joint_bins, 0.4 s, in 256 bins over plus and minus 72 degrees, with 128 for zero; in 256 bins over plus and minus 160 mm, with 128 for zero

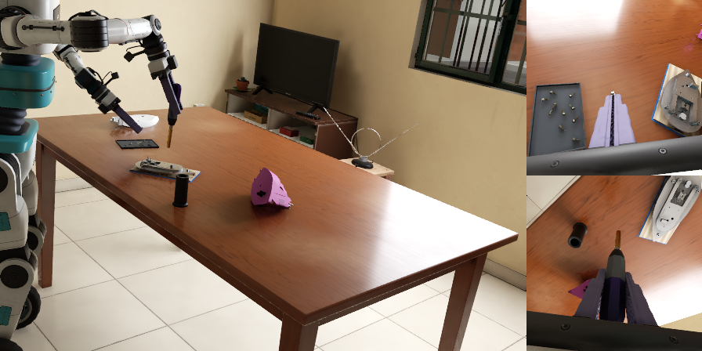R joints 101 49 -96 113 -104 80 -99, 520 -203 274, 40 -1 -92, 24 97 10, 29. L joints 25 59 -74 133 -10 -66 -76, 420 191 90, 75 -11 -65, 14 -94 31, 2. Torso joints 408. Base. Camera 335 -2084 726, 24 92 -32, 97 -21 12

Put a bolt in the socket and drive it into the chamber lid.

128 115 133 131 133 123 119 38 118 128 119 119 67 139 137 1 127 128 128 128
